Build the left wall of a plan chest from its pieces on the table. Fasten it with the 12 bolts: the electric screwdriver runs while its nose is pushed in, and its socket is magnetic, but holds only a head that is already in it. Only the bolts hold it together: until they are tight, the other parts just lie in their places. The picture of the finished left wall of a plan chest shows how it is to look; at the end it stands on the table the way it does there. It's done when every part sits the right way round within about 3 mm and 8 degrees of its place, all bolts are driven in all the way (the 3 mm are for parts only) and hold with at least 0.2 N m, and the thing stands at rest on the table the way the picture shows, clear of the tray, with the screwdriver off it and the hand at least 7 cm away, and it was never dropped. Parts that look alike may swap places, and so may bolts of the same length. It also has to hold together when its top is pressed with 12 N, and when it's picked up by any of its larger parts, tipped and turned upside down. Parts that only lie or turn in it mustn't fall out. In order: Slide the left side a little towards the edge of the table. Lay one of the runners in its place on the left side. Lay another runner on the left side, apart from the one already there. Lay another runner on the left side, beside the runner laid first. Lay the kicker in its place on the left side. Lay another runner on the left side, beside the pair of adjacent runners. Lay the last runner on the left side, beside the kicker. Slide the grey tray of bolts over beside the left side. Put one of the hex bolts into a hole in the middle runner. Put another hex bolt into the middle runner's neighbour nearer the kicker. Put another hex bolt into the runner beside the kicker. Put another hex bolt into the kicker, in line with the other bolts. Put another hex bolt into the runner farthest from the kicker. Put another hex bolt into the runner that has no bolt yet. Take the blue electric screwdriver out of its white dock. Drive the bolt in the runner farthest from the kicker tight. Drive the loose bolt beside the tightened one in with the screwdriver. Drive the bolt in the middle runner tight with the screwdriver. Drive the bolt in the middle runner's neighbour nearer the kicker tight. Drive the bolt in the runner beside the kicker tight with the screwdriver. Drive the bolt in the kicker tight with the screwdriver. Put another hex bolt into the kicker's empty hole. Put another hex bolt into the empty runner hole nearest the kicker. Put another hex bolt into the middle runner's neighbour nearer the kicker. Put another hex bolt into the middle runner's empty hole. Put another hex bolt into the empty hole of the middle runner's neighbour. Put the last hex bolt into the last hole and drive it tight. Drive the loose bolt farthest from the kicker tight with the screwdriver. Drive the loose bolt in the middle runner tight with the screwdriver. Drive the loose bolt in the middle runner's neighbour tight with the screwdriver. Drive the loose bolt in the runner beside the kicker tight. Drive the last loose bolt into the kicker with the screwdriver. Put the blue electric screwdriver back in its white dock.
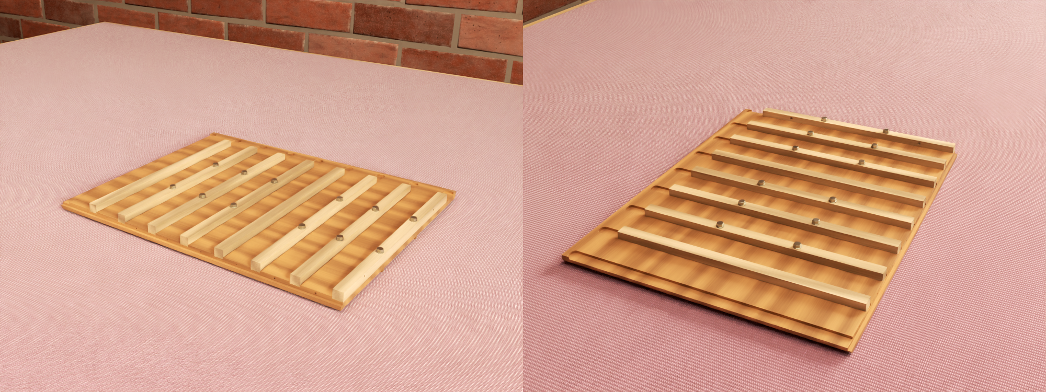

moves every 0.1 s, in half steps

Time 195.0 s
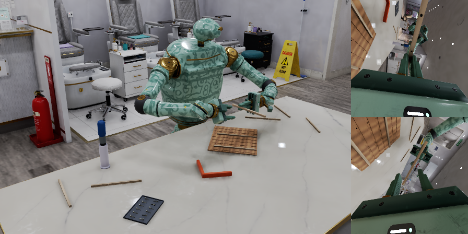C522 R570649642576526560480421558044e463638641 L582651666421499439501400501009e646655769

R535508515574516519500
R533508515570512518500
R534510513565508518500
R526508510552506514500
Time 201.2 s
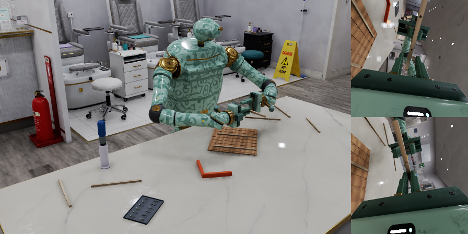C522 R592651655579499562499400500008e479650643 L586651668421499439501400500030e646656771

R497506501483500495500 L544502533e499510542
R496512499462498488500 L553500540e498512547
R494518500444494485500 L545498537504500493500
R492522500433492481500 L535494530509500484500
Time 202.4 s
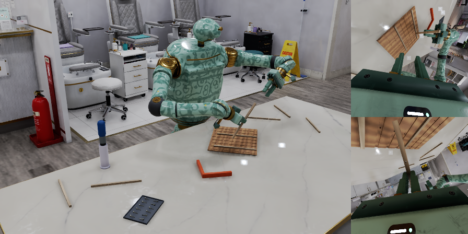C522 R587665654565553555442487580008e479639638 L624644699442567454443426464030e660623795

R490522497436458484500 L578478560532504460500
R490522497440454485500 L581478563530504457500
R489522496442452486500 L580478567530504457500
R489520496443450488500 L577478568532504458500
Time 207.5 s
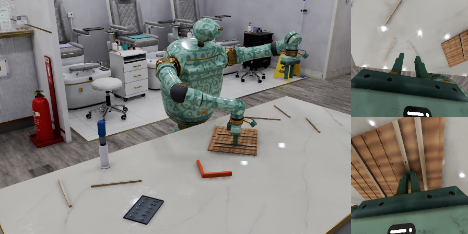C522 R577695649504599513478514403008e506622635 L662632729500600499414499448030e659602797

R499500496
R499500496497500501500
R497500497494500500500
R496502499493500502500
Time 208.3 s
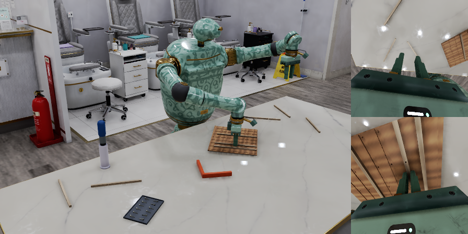C522 R577696648502600506478506403008e507621636 L662632729500600500414499448030e659602797

R499502502491500501500
R499504504492500500500
R498504506494500500500
R496506505496500501500
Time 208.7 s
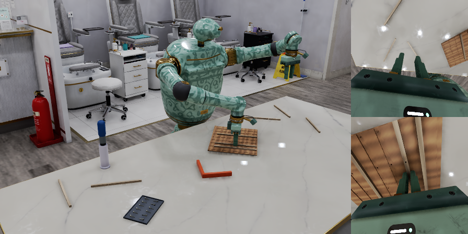C522 R577696649501600499478500402008e509619636 L662632729500600499414499448030e659602797

hold
hold
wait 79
L502502501500502500505
R496502505 L511516499500506500500
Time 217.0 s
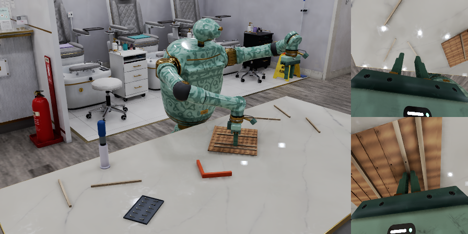C522 R577696649501600499478499402008e509619636 L662632729500600499414499449035e660602797

R496500505502500501514 L523534499500510500500
R498500506502500501512 L537550501500516500500
R499498502 L547562502500520500500
R500490500 L558572503498522499500
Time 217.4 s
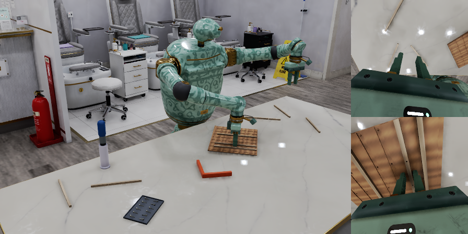C522 R577696649501600499478500402020e509619636 L670643729499600500409499459035e660609798

R498480499 L561578505498522499504
R499466502 L561576507499522497500
R500458500 L559574506499524497503
R489460494 L557574505499524497500
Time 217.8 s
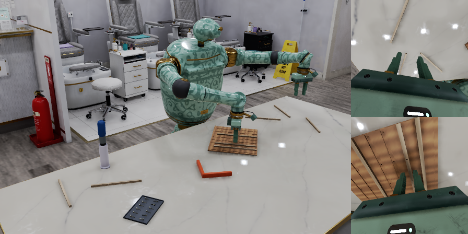C522 R577689649501600499478500402020e508615635 L683660730499600499403499475042e660617798

R472464489 L556574503501522498500
R455452484 L552576500501522498500
R442442478 L553574498499522497504
R437438474 L549564499499520497500
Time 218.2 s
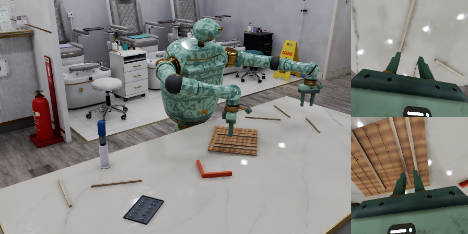C522 R568679645501600499478500402020e498609633 L695676730499600500400499492046e660625793

R438438470 L539552497499516497500
R435436467 L527534500499510497500
R433434466 L516518501499506497500
R434434464499500502500 L506506500
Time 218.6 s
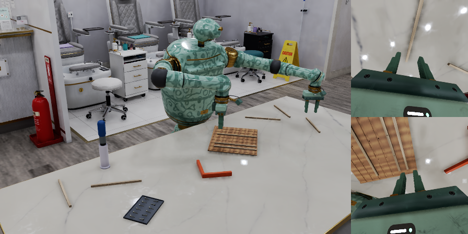C522 R554665638502600499478500402020e482601633 L701685730499600500400499501046e659629789

R434436464
R433434466
R432432468
R432436468
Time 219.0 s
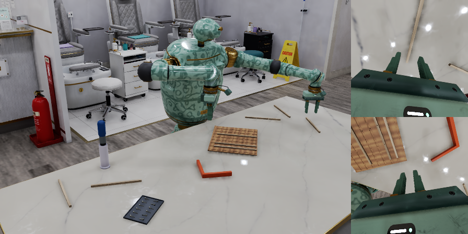C522 R540650631502600499478500402020e467595637 L702685730500600499400500501046e659629789

R432440468
R435440467
R437440466
R450450472
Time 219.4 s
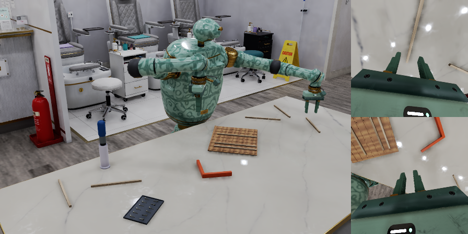C522 R526637624502600500478500402020e456592642 L702685730500600499400500501046e659629789

R462460480
R473472485
R482482490
R491492495
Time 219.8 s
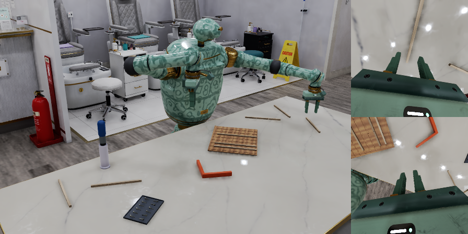C522 R520631620501600500478500402020e452591644 L702685730500600499400500501046e659629789

R496498499
hold
hold
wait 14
L499500502500500500491
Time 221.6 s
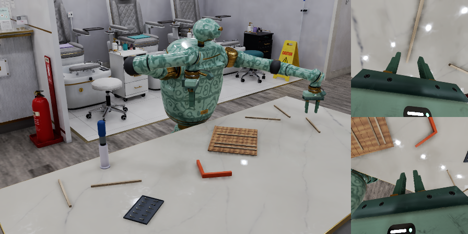C522 R519631620501600500478500402020e452591644 L702685730500600499400500501046e659629789

L499510502
L501524503500500500484
L500540500e497508495
L498550499500500500497
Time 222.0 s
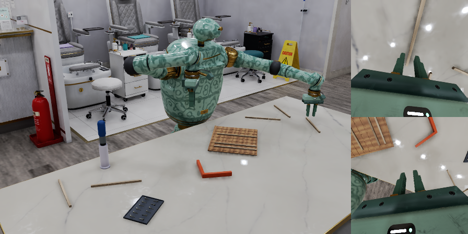C522 R519631620501600500478500402020e452591644 L702692730499600500400499501022e659631789

L497546501
L497536501
L499520502
L499508502
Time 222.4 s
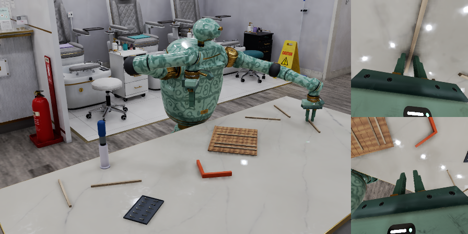C522 R519631620501600500478500402020e452591644 L701699730499600500400499501022e658634788

L499502502
hold
hold
L499498502500500500478
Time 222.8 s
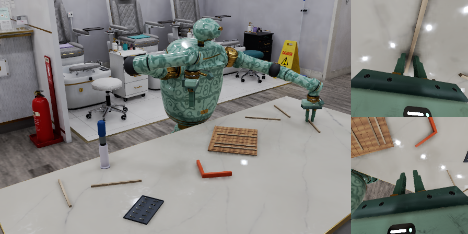C522 R519631620501600500478500402020e452591644 L701699731499600500400499501020e658634788

hold
hold
L500500500
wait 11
R501500503500500500504
R518504510503504499500 L500494500
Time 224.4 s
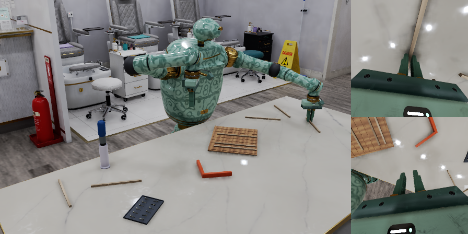C522 R520631621501600500478500403020e452591644 L701699731499600500400499501008e658634788

R538508520506508494500 L497486501
R561512532508512488500 L490474497
R579516544511516485503e536502484 L480460491499498502500
R587520548516520484500 L463448484499496504500
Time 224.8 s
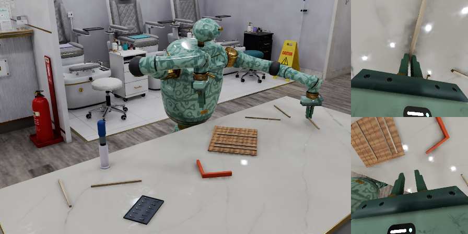C522 R534635628509599506468509406027e458591641 L698692729499600499400499500008e658632790

R591520550516520484500 L445438476496496505500
R589518551516520484500 L429440467493492510500
R586516554518520483505 L415450463491486516500
R588516555520518483500 L406466458490482520500
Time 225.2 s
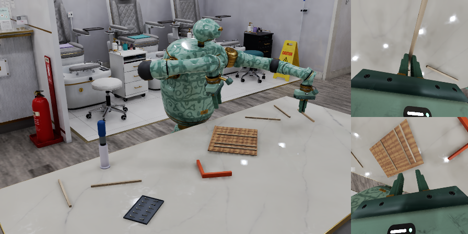C522 R554639639522596516456525414032e469595636 L682681722492599493401492492008e659628793

R590518554520518483503 L404476453486480523500
R593516552519520485500 L404478451486480525500
R593514550519518485503 L406476452487480527500
R594514548519518485500 L406476454489478528500
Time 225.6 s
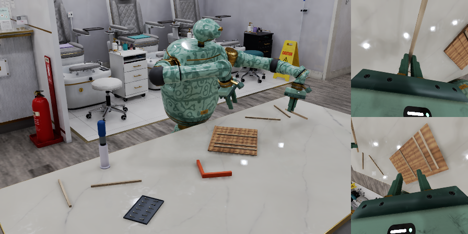C522 R574642650534590526448541425038e482600633 L662676711476595482406473478008e659628792

R594516548521518486503 L402474457489478528500
R591516550521518486500e561530498 L402472457489480528500
R591514550521518486500 L404472457491480529500
R591516550521516488500 L402470457491480529500
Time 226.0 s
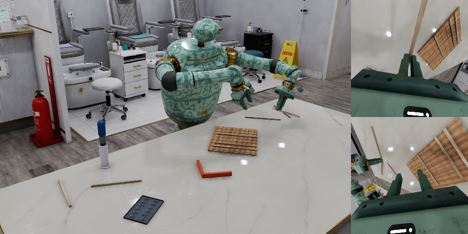C522 R594646660546582535444557440041e496607633 L641670702462588471418453467008e659629791

R589520549523514488504 L400470458491482529500
R579516548520514490500 L400472458493482529500
R563510541516512490500 L406474460493482529500
R545506529513508493500 L417476465494486527500
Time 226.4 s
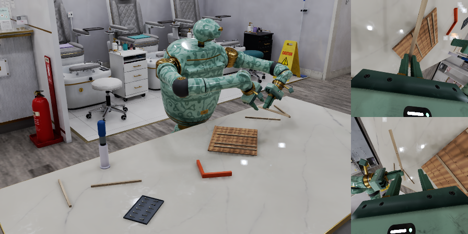C522 R610650670554574541443568454045e508614635 L621664693450577461434437460008e659631786

R531506516508506494500 L429478471495488523500
R515502507 L448484477497492518500
L465490485496494511500
R499498502500500500500 L482494492
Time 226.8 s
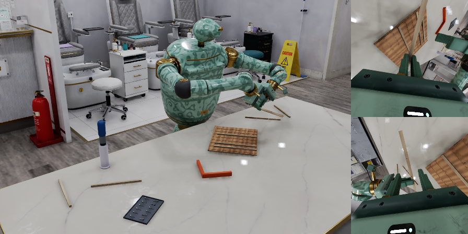C522 R613650671556572542443570456045e511617636 L611661689444570456444429458008e658634783

hold
hold
hold
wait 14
R500500500500500500492
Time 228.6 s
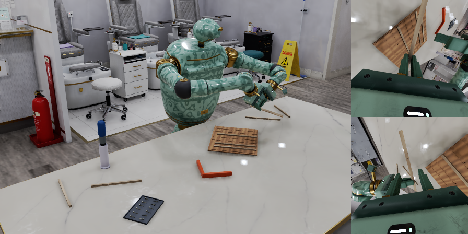C522 R613650671556572542443570456045e511617636 L611661689444570456444428458008e658634783

R505506506
R512516516500500500488
R520528523
R525534529498500499497
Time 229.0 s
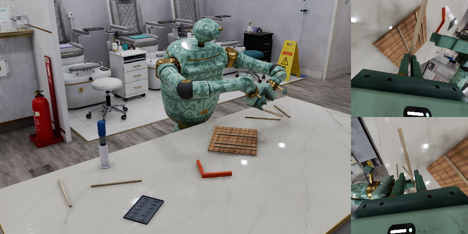C522 R615654674556572542443570456025e514619637 L611661689444570456444429458008e658634783

R523532526
R521524519500500500500
R513514511
R505508506
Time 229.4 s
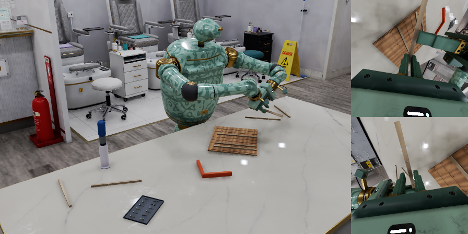C522 R620659678555572542443569456022e519621640 L611661689444570456444429458008e658634783

hold
R498500499
R500500500500500500478
R500500500
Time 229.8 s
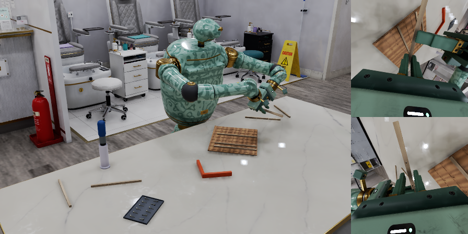C522 R620660678555572542443569456020e519622640 L611661689444570456444428458008e658634783

hold
hold
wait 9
L498500499500500500522
hold
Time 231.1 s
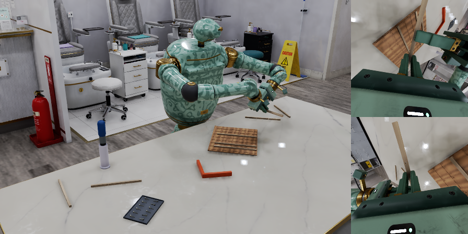C522 R620660678555572542443569456008e519622640 L611661689443570456444428458019e658634782

hold
L499498502
L501496503
L505492504
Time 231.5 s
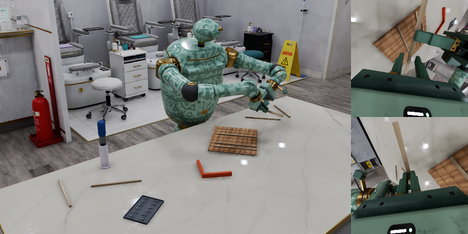C522 R620660678555572542443569456008e519622640 L611661689443570456444428458030e658634783

L512484508
L518474516
R492504504496498501500 L524464522
R479514506486490504500 L534456525
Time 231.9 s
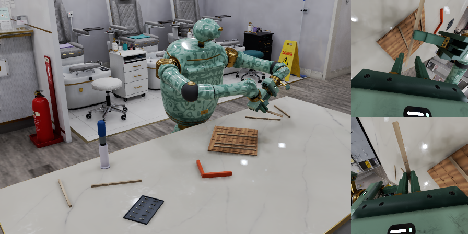C522 R619661678554573541443568453008e519622640 L616655692443570456444428458030e659631786

R461528511478482510500 L540458527503500499500
R441540515467472517500 L538472527507500492500
R428548517460462521500 L538480531511500485500
R421550517461458523500 L548476540517500478500
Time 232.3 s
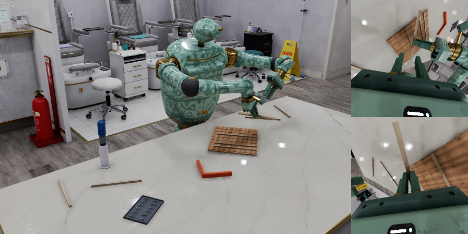C522 R606670682536588531451546426008e519616639 L625649699450577460439436453030e660625790

R419552517462456526500 L562472551522500471500
R420552515464454528500 L570470558525500468500
R426552515470458528500 L574470563527500469500
R439556512478466523500 L574470563527502469500
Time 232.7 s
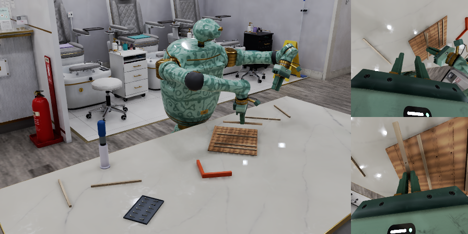C522 R590682685510598516471518406008e523609641 L641642712469592476427460444030e661615794

R458556508486476517500 L573468563527500467500
R480546504493488508500 L571468562525500468500
R495534503497496503500 L567468559524500470500
R501520504 L558472550520500475500
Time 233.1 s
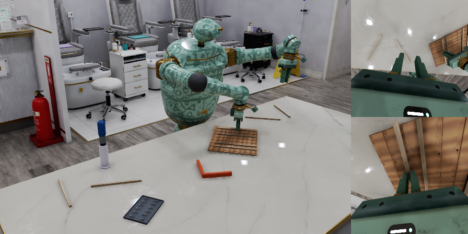C522 R586691686503599512478512403008e527611643 L656636725490599492421488440030e660607796

R501508503 L545478537517500480500
L531486527511500485500
L520490517507500492500
hold
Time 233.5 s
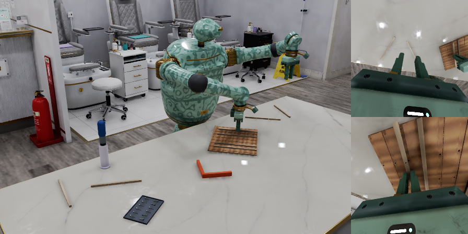C522 R587692686503599512478512403008e527612643 L662633730499600499421498439030e660604798

hold
L500500500501500498500
hold
hold
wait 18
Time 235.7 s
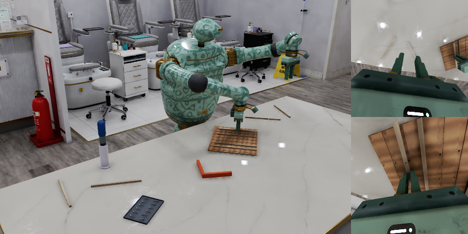C522 R587692686503599512478512403008e527612643 L662633730500600499421499439030e660603797

R498506499
R496514499
R496514499
R498510499
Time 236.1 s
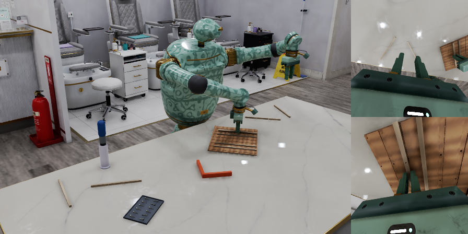C522 R586694685503599512478512403008e527614643 L662633730500600499421499439030e660603798

R498506499
R496502499
R497500497
R499500496
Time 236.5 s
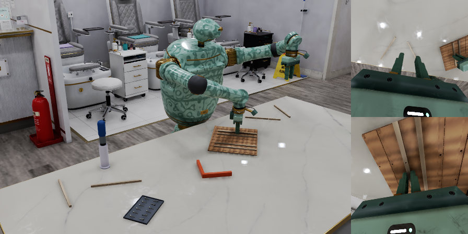C522 R586695685503599512478512403008e527614643 L662633730500600499421499439030e660603798

R499500496
R497500495500500500500
R497502497497500501500
R494502500496500501500
